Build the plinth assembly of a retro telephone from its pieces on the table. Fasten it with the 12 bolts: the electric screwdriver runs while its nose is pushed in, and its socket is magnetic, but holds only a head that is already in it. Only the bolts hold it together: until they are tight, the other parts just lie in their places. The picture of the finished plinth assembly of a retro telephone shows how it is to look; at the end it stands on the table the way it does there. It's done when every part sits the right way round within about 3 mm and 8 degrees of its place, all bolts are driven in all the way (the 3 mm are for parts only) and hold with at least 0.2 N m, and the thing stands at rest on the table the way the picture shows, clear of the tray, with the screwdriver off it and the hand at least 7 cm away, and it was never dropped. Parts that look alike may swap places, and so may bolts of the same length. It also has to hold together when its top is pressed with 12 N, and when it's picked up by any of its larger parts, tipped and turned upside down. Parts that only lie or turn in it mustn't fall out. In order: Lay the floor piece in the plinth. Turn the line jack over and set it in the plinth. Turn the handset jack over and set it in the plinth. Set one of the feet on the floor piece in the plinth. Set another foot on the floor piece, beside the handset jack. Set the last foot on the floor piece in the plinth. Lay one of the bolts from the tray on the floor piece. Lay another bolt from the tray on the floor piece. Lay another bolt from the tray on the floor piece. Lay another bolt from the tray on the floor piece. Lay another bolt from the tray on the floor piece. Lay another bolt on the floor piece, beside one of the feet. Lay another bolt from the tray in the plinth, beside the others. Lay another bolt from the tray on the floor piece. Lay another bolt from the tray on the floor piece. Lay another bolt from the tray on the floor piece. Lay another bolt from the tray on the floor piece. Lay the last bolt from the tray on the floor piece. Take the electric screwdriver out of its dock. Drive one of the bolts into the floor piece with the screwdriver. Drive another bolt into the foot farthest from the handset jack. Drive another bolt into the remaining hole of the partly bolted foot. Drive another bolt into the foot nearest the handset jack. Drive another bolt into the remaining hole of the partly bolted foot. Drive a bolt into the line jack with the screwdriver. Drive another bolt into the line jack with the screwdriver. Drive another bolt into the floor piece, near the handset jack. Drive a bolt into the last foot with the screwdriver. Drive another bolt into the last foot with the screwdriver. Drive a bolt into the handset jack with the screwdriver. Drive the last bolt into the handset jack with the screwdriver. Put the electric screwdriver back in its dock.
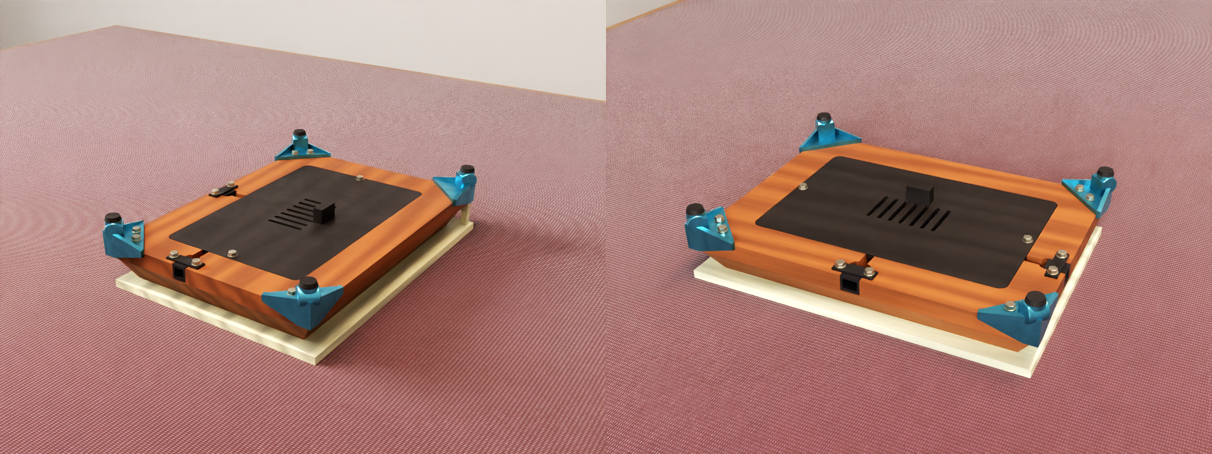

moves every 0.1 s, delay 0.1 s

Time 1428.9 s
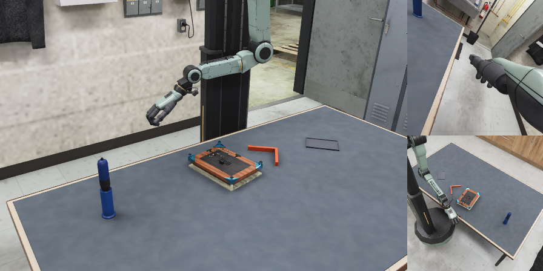C525 R459676657497600493403495475000t579614596i530597625m506601633r483595626e567601703

R502500498500499500500 B500500439
R502500497 B500500443
R502500496500499500500 B500500447
R502500495500498500500 B500500451
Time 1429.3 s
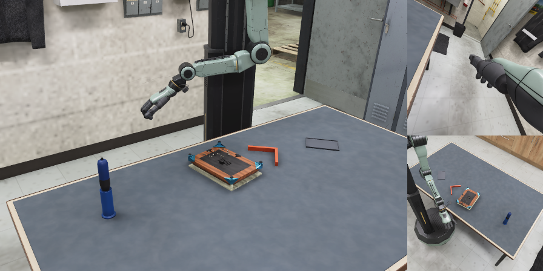C525 R450676672496600494400495492000t579614596i530597625m506601633r483595626e565601699

R503500494 B500500455
R503500493500498500500 B500500461
R503500493500498500500 B500500467
R503500492500498500500 B500500473
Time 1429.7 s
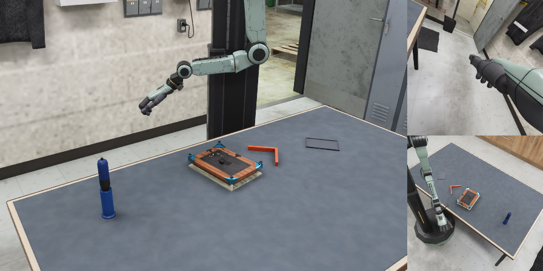C525 R446676682495600495400495502000t579614596i530597625m506601633r483595626e563601696

R503500491500497500500 B500500479
R503499490500497500500 B500500485
R503499491500497500500 B500500492
R503500491499497500500
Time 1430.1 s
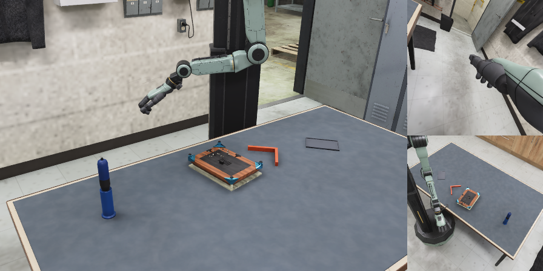C525 R446676684495600495400495504000t579614596i530597625m506601633r483595626e562601696

R503500491499497500500
R502500493
R501500496500499500500
hold
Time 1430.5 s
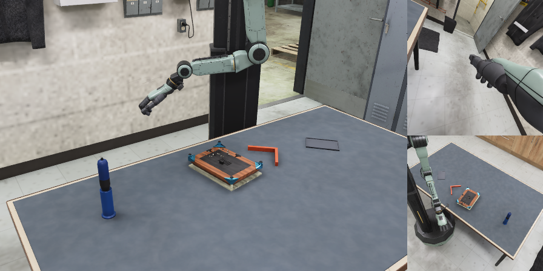C525 R447676680495600494400495501000t579614596i530597625m506601633r483595626e563600696

hold
hold
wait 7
R500499500e502506500
hold
